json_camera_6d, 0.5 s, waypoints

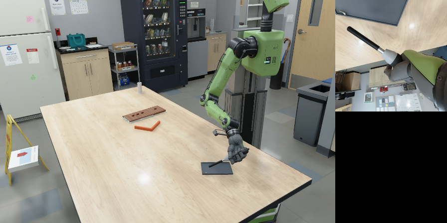R 291 208 1108, -32 26 -91, 50 86 7, 0, tips 35 64 103, 20 38 67, 6 37 66, -10 35 60. Base. Camera 778, -4 -92 -40
{"arm": {"position": [0.291, 0.208, 1.108], "rotation": [-0.804, 0.434, 0.405, 0.500, 0.864, 0.066], "gripper": 0.000, "thumb": [0.035, 0.064, 0.103], "index": [0.020, 0.038, 0.067], "middle": [0.006, 0.037, 0.066], "ring": [-0.010, 0.035, 0.060]}, "base": [0.000, 0.000, 0.000]}

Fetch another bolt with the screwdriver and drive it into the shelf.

{"arm": {"position": [0.294, 0.228, 1.119], "rotation": [-0.801, 0.435, 0.411, 0.506, 0.859, 0.078], "gripper": 0.000, "thumb": [0.035, 0.065, 0.101], "index": [0.020, 0.045, 0.059], "middle": [0.005, 0.047, 0.060], "ring": [-0.010, 0.045, 0.053]}, "base": [0.000, 0.000, 0.000]}
